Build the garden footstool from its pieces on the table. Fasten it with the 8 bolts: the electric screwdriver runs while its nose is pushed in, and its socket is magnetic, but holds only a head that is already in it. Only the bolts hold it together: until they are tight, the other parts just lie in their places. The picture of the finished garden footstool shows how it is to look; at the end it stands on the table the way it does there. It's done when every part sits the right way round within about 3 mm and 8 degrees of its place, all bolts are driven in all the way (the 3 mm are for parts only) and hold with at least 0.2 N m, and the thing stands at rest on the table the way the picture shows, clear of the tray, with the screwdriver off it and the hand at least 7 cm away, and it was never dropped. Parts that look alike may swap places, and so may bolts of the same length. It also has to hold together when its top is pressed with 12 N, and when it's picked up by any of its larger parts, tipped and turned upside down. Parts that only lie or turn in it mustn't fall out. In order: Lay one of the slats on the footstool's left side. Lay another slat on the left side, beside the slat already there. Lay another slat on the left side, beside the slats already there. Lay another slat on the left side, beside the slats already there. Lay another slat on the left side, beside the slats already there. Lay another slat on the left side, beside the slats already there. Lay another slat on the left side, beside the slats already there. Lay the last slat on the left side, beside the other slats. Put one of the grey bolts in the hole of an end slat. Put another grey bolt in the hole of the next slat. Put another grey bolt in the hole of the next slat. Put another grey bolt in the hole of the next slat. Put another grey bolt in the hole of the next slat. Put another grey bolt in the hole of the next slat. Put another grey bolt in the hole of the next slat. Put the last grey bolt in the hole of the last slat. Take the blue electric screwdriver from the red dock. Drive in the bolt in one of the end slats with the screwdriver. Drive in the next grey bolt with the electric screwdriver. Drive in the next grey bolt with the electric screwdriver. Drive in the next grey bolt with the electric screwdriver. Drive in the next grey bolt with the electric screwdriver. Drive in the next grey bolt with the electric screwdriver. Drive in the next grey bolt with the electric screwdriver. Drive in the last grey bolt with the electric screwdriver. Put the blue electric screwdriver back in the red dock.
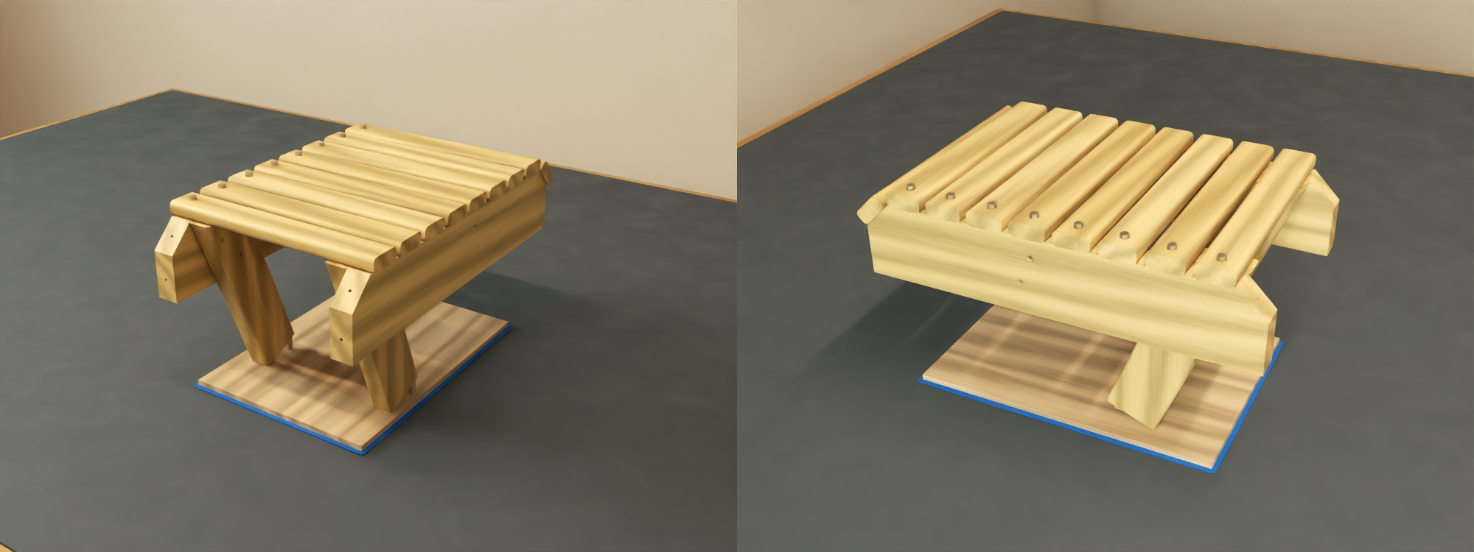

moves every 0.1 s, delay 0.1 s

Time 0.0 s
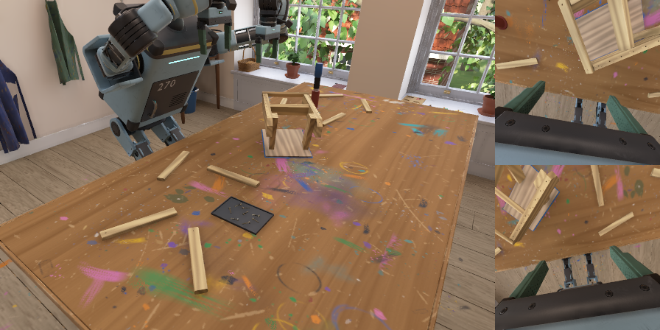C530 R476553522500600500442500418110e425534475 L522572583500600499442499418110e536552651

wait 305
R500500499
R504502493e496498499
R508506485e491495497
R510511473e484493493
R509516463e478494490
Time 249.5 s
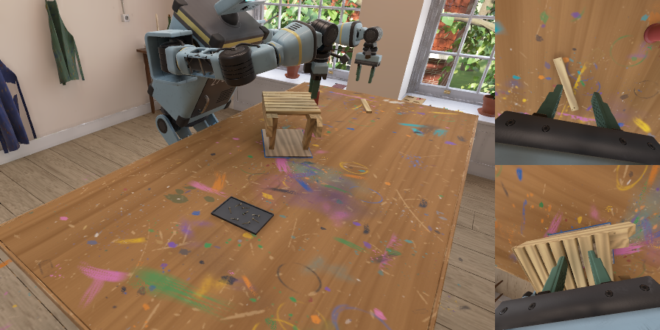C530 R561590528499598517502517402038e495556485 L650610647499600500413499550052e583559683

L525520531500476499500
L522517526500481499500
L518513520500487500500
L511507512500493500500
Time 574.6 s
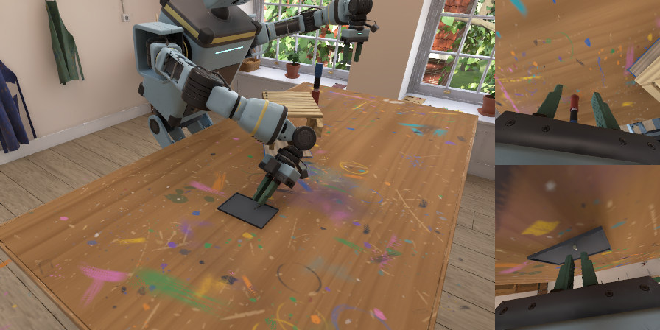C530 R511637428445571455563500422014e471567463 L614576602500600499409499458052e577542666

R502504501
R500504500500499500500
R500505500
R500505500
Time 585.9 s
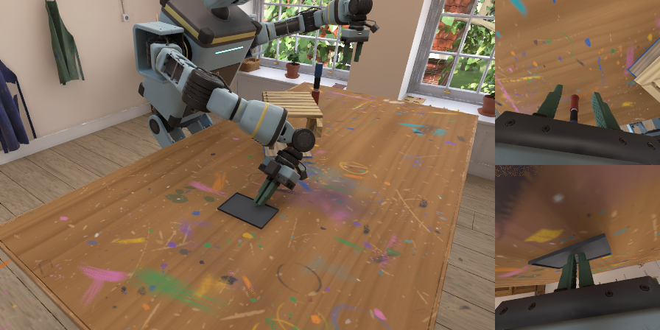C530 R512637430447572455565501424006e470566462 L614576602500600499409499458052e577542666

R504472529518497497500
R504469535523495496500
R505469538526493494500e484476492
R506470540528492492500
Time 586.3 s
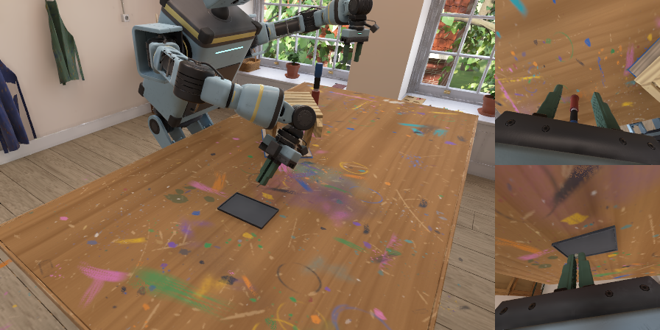C530 R513624443453584474571518431006e464557458 L614576602500600499409499458052e577542666

R507471543529491490500
R506472544529491489500
R506471544528490487500
R507472545528490486500e482498493
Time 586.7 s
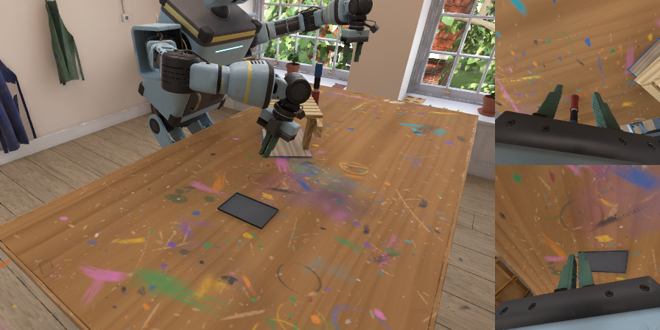C530 R516611462469595506583530453006e455554455 L614576602500600499409499458052e577541666

R507474546527490484500 Le500502499
R507476547525490483500
R508475547523491481500
R507479547522492482500
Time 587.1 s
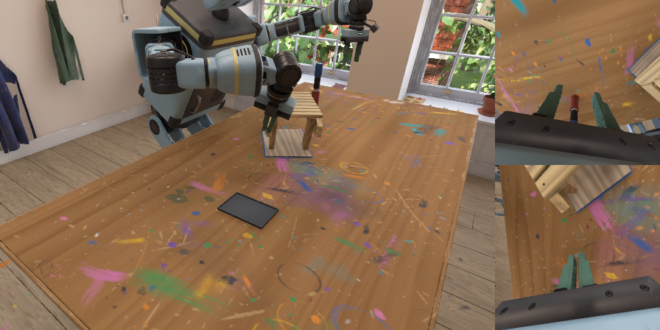C530 R519600482488592538595522477006e448555453 L614575602500600499409500458052e577542666

R507481544519494483500e489515498
R507487539514495486500 Le500500500
R506493532510497490500
R503499525506498494500
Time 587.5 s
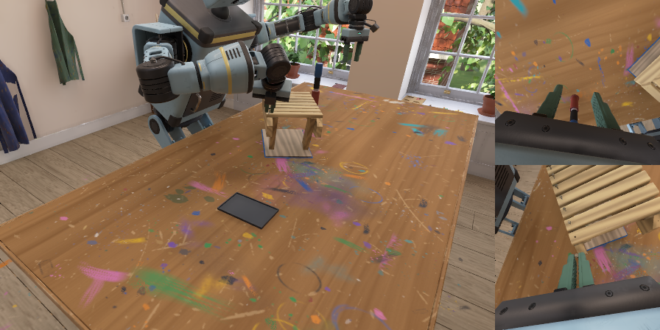C530 R521593499503581558599504490006e445561452 L613576602500600499409499458052e577542666

R502499516503499496500
R501504510
R501506506
R500506503
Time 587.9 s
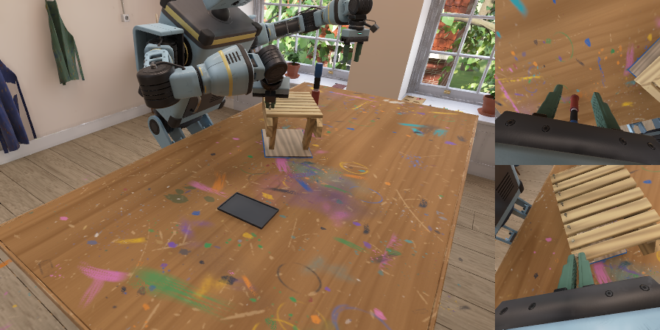C530 R522594506506578562600500491006e445563452 L613576602500600499409499458052e577542666

R500504501
hold
hold
hold
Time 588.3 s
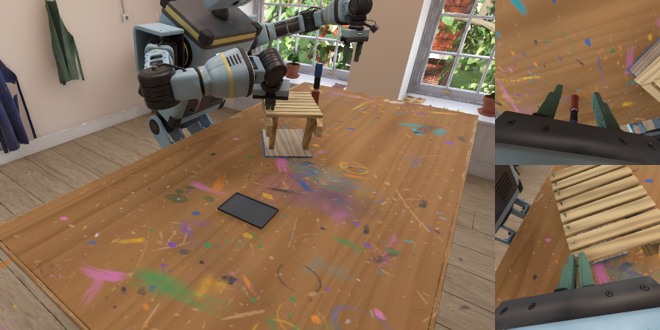C530 R522595506506578562600500491006e445563452 L614576602500600499409499458052e577542666

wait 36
R500501500
R499502500
R499502500
hold
R500501499
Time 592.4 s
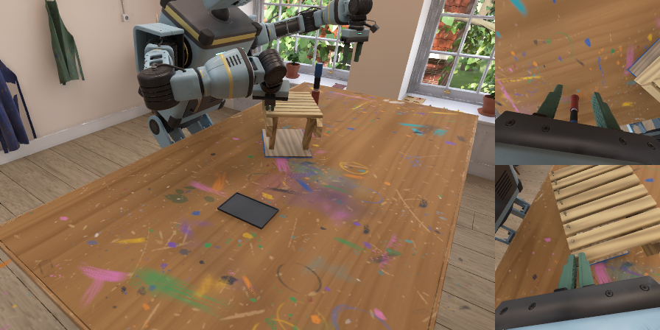C530 R522596506506578562600500491006e445563452 L614576602500600499409499458052e577542666

R500502499
R500502500
R501502500
R500502500
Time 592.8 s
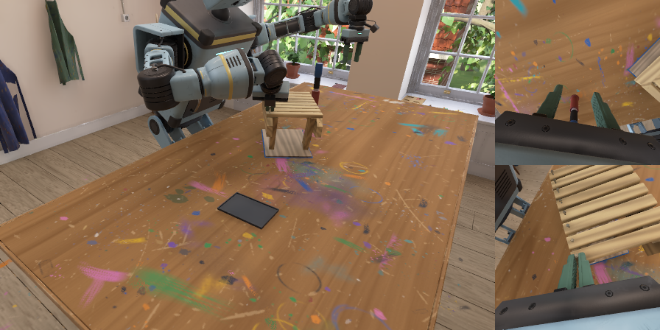C530 R522596506506578562600500491006e445564452 L614576602500600499409499458052e577542666

hold
R500500500
hold
hold
hold
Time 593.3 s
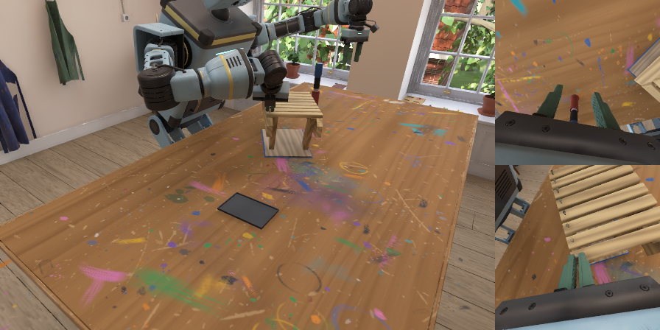C530 R522596506506578562600500491006e445564452 L614576602500600499409499458052e577542666

hold
hold
hold
hold
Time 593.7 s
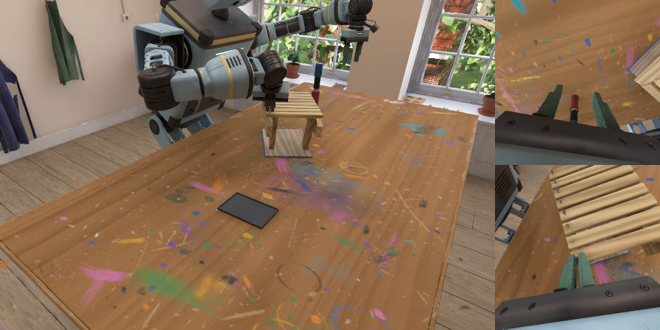C530 R522596506506578562600500491006e445564452 L614576602500600499409499458052e577542666

hold
hold
R500499500
hold
R500499501
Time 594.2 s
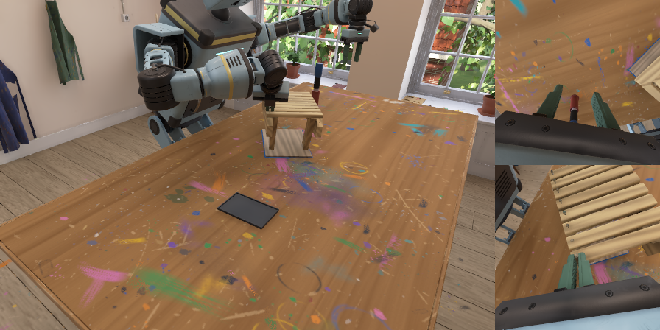C530 R522596506506578562600500491006e445563452 L614576602500600499409499458052e577542666

hold
hold
R500501500
hold
R500501500
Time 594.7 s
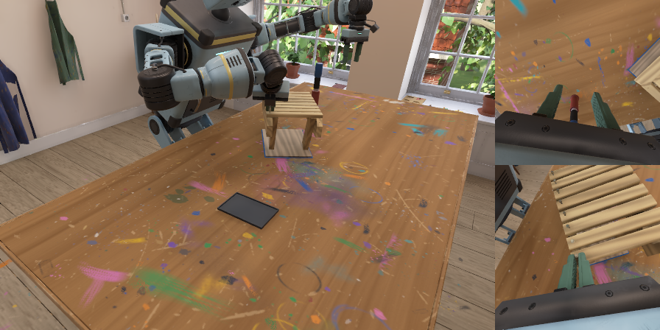C530 R522596507506578562600500491006e445564452 L614576602500600499409499458052e577542666

R500501500
R500503500
R500504500
R500503500
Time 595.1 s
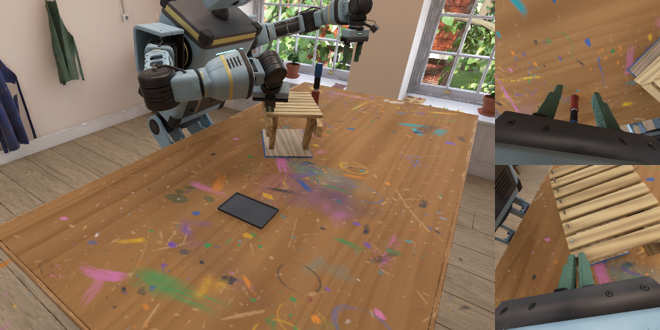C530 R522597507506578562600500491006e445564452 L614576602500600499409499458052e577542666

R500502500
hold
hold
hold
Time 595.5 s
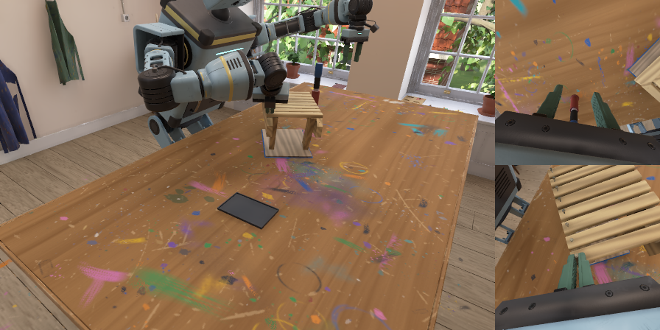C530 R522598507506578562600500491006e445564452 L614576602500600499409499458052e577542666

hold
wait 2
R500500500500500500514
R500500500500500500509
hold
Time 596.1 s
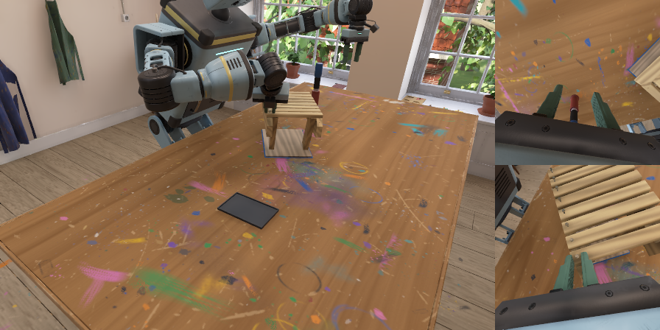C530 R522598507506578562600500491015e445564452 L614576602500600499409499458052e577542666

R500499500
R500498500
R500495500
R500492500
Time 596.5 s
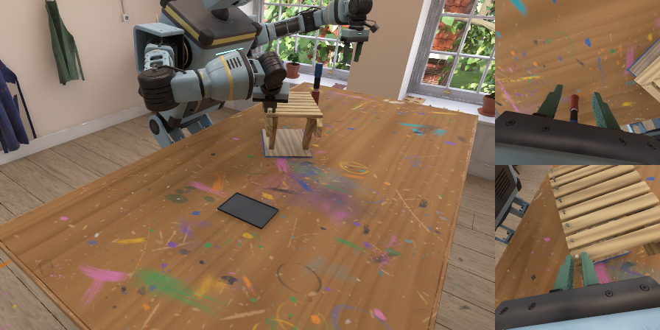C530 R522597507506578562600500491015e445564452 L614576602500600499409499458052e577542666

R500491500
R500491500
R501494500
hold
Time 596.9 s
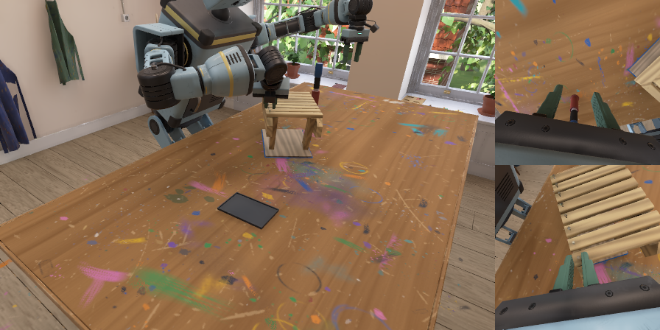C530 R522593507506578562600500491015e446562452 L614576602500600499409499458052e577542666

R500500500
hold
hold
hold
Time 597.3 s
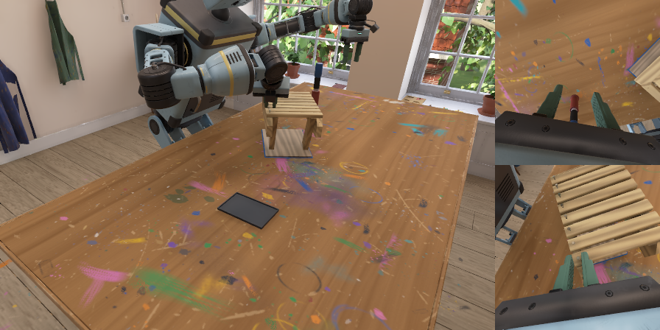C530 R522593507506578562600500491015e446562452 L614576602500600499409499458052e577542666

hold
hold
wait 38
R500495500 L500496500e502504499
R500488500e500496502 L500488500e503505497
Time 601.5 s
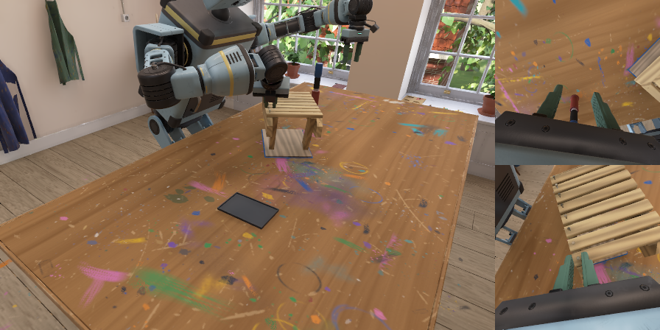C530 R522592507506578562600500491015e445561452 L613575602500600499409500458052e577543666

R500481499499500499500 L500481500499500499500
R499477500e500487503 L499476500
R500467500e499474506 L499467500e501487493
R500465500e498469508 L499465500e500485491
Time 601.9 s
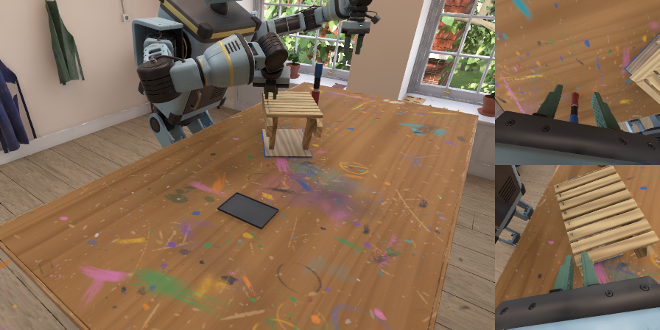C530 R522581506507579561600498491015e446555453 L613563602501600498409500458052e577539664

R500469500500500500500e497470510 L500470501e497480493
R500470500e497470512 L501470500500500499500e494474495
R499475500e496474514 L500475500e493475496
R500482501e497481516 L500482500500500500500e492480495
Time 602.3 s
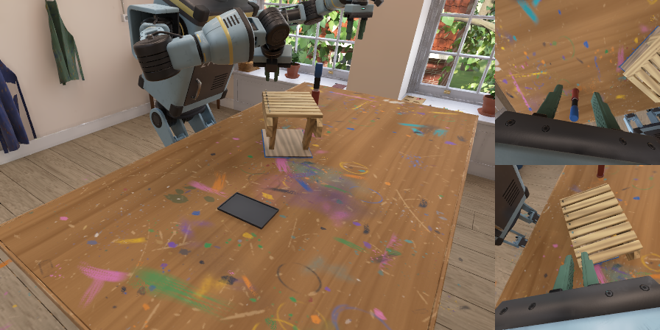C530 R522568506507579561600498491015e445542455 L613550602502600498409501458052e576529662

R501491500e498489515 L501492500501500501500e493488494
R501500500501500501500e499499513 L501502499501500502500e495497494
R500504499 L501505499
hold
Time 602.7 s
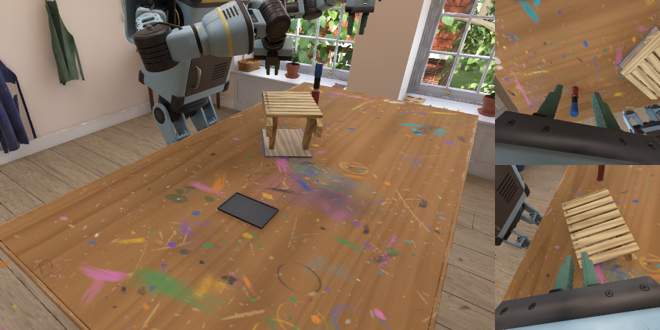C530 R522566506506578562600499491015e445540459 L614548602500600499409499458052e575526660

hold
hold
hold
hold
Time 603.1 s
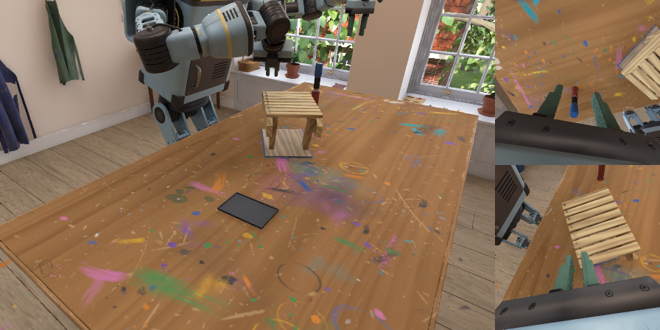C530 R522566506506578562600499491015e445540458 L614549602500600499409499458052e575526660

hold
hold
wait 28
B499498500
B496493500
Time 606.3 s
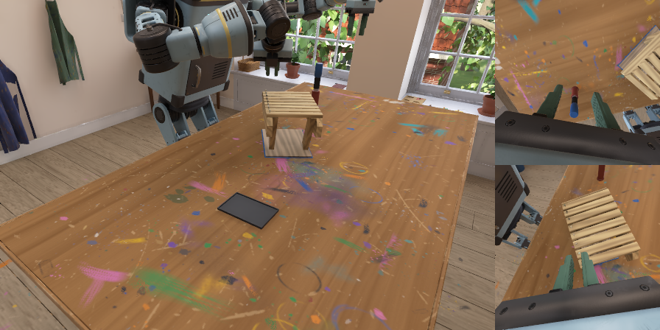C530 R522566506506578562600499491015e444540458 L614549602500600499409499458052e575526660

B491487500
R498500499500500500500 B486481500
B483475500
R498499500 B480470500
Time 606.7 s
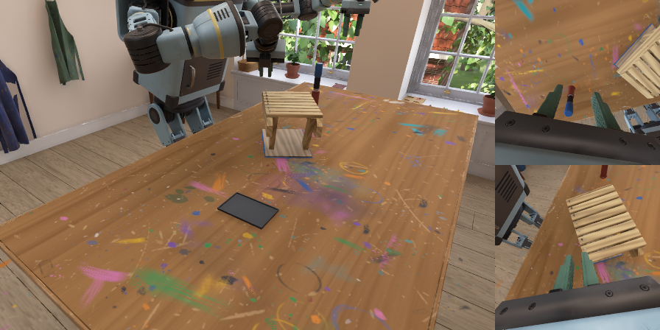C530 R513566503506578562600500491015e436540455 L605549599500600499409499458052e566526657

B478467499
B477466499
B477466500
B478467500
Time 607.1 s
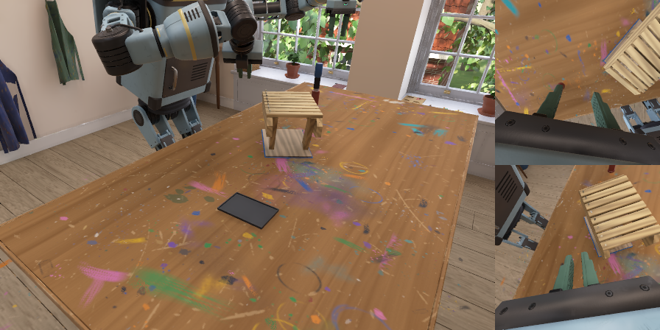C530 R496566496506578562600499491015e419540449 L588549592500600499409499458052e550526650

B479469500
B482473500
B485478500
B489483500
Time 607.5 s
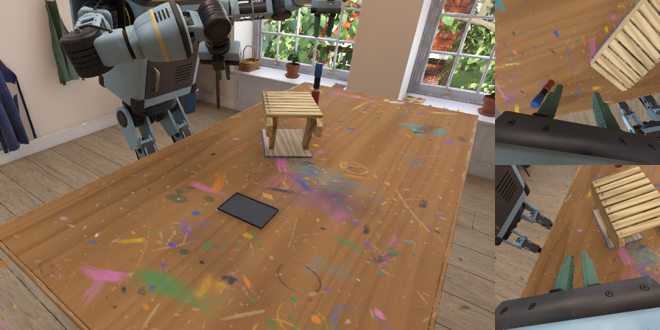C530 R482566491506578562600499491015e405540444 L574548586500600499409499458052e536526645

B493489500
hold
hold
hold
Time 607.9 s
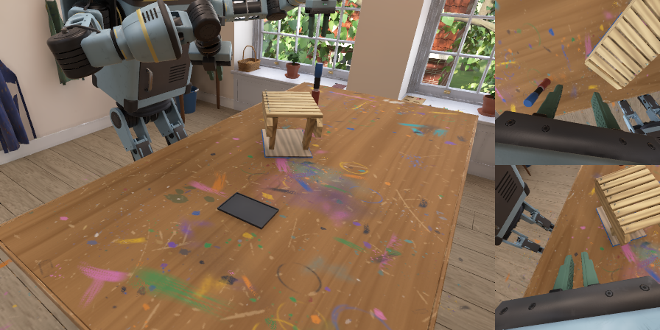C530 R479566490506578562600499491015e402540442 L571549585500600499409499458052e533526644

hold
hold
hold
hold
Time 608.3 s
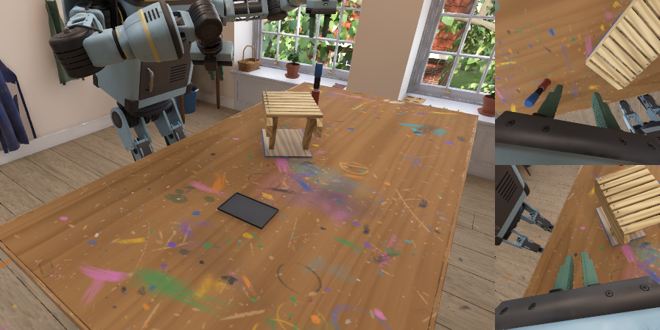C530 R479566490506578562600499491015e402540442 L571549585500600499409499458052e533526644

hold
hold
hold
hold
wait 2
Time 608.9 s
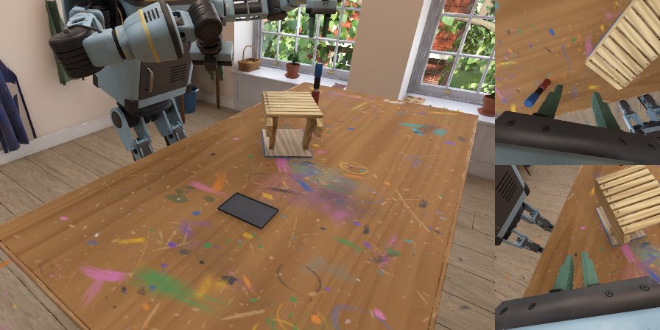C530 R479566490506578562600499491015e402540442 L571549585500600499409499458052e533526644

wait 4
L501501503
L504502510500499500500e498497509
L507505519500497500518e495493517
L509513530500494500500e492495526
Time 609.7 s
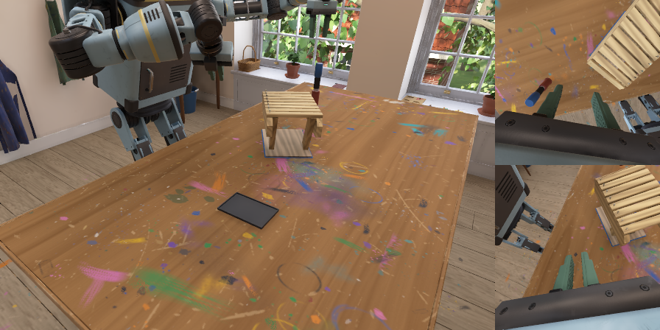C530 R479566490506578562600500491015e402541442 L573550590500600499410499456052e532525648

L511519538500491500500
L512525543500489500500
L513524543500487500500
L513526542500486500500
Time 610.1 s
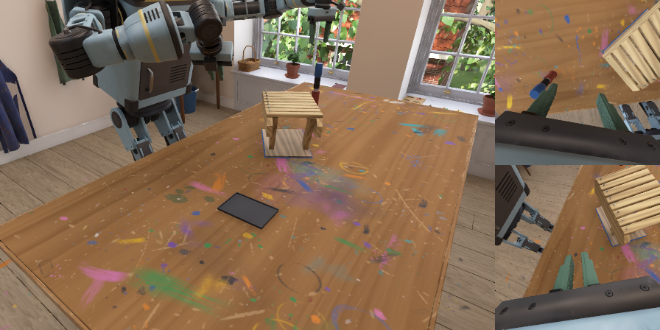C530 R479566490506578562600499491015e402540442 L578560607500600499419499442070e527528661

L513527541500486500500
L514526541500486500500
L513525541501487499500e489503518
L512524540501488499500
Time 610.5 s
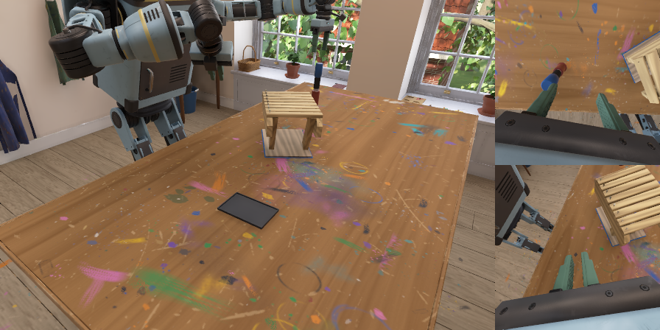C530 R479566490506578562600499491015e402540442 L584571625500600499432500426070e522531670

L511521537500490500500
L509519531500493500500
L506512522500495500500
L502506511
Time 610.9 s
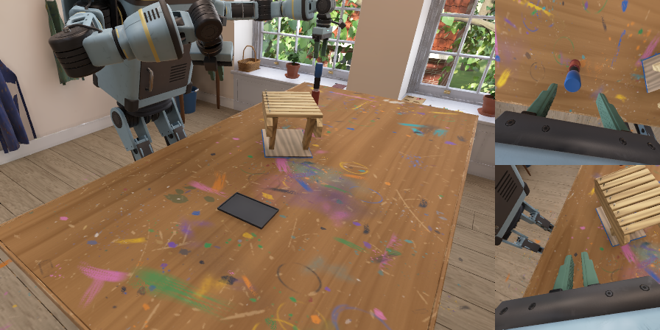C530 R479566490506578562600499491015e402540443 L588579639500600499442499419070e519532674

L500501503
hold
hold
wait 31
L501503499
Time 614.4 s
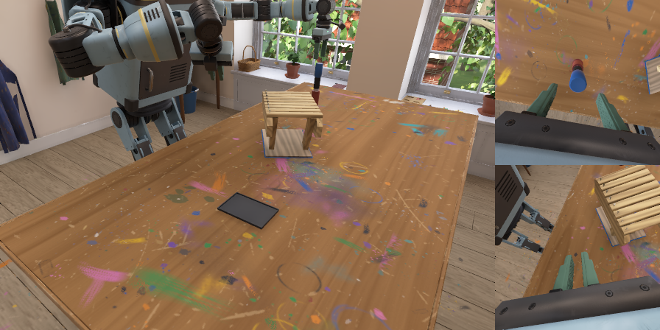C530 R479566490506578562600499491015e402540443 L588579640500600499442500418070e519532674

L503509497501500500500
L504516496
L502522498
L500525500
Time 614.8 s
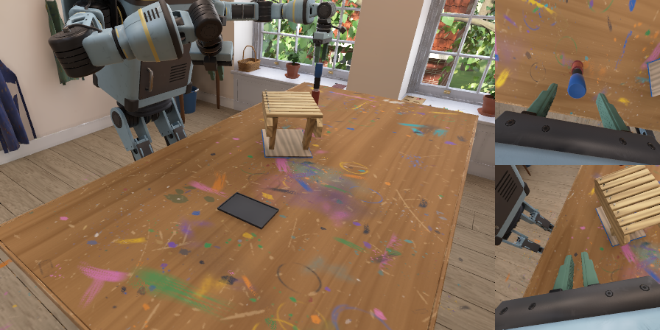C530 R479566490506578562600499491015e402540443 L589586638500600500442500418070e520534673

L498526500
L499526500
L500524500
L500521499
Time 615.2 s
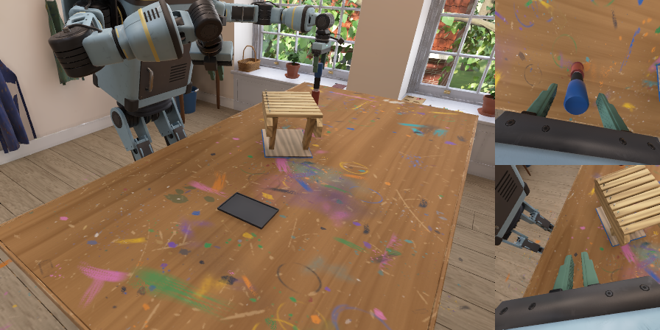C530 R479566490506578562600499491015e402540443 L588597638500600500442500418070e520537673

L500517500
L501512501
L501509501
L500507501
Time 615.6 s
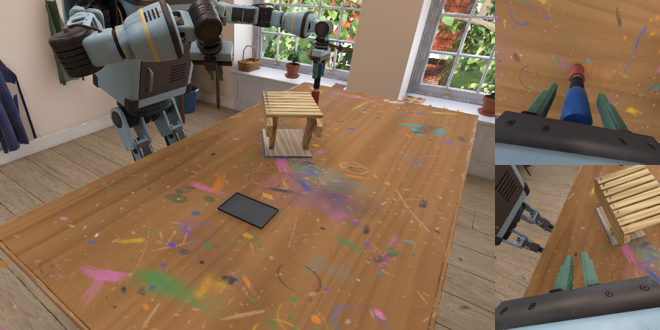C530 R479566490506578562600499491015e402540443 L589603639500600500442500418070e520538672

L500505500
L500503500
hold
hold
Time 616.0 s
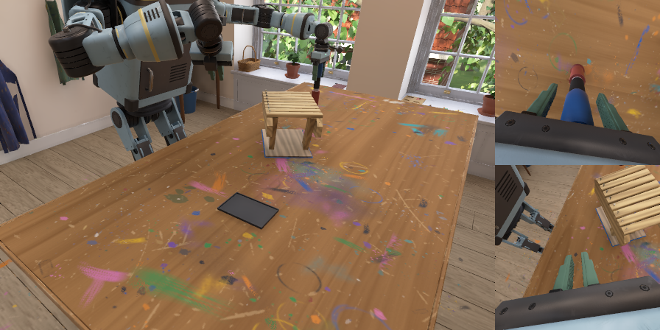C530 R479566490506578562600499491015e402540443 L589604639500600500442500418070e520539672

L500501500500500500460
L500501500500500500460
L500500500500500500460
L500499500500500500460
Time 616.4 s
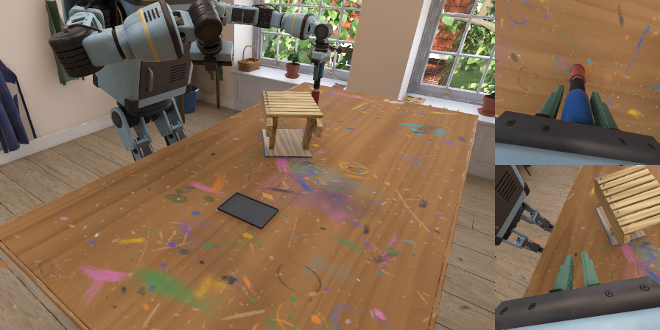C530 R479566490506578562600499491015e402540443 L589604639500600500442500418036e520539672

L500500500500500500464e501496500
hold
hold
hold
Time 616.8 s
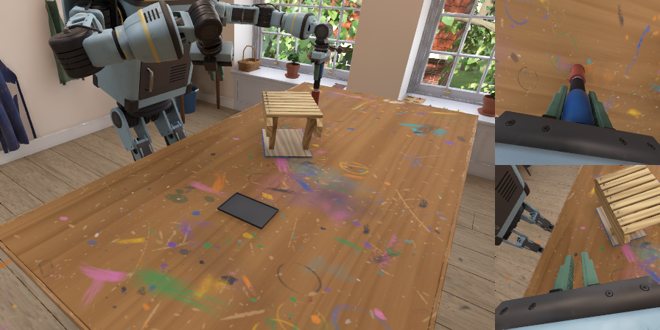C530 R479566490506578562600499491015e402540442 L589604639500600500442500418036e520538672

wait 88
L500498500
L500494500
L500487500
L500481500
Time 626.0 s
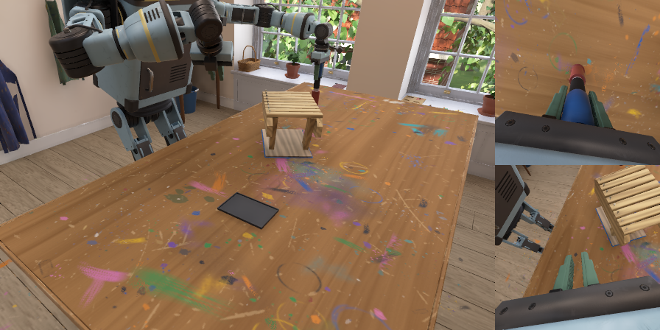C530 R479566490506578562600500491015e402540442 L589603639500600500442500419036e520537673

L500476499
L501471499
L501467499
L500466499
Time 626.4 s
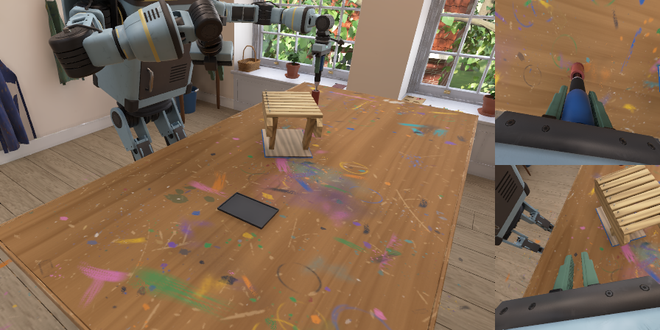C530 R479566490506578562600499491015e402540442 L589592639500600500442500418036e520535673

L499469498
L497474496
L492477490500503500500
L485475482500509500500
